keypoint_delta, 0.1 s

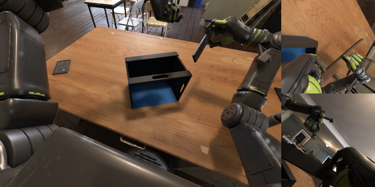R 280 220 463, -66 56 50, -53 -82 22, 16, tips 17 25 107, 18 66 108, 6 45 62, -10 43 56, -22 42 50. L 150 108 413, 90 14 -42, -6 -90 -42, 29, tips 16 -17 107, 16 -78 108, 6 -44 74, -10 -40 66, -21 -39 60. Base. Camera 505, 0 81 59, 100 0 0

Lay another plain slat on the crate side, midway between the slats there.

R486483486457445504478466489t500506497i501491497m500500500r500500500l500500500 L519508494505477517509471506t500500500i500501500m500500499r500500499l500500500 B500500500
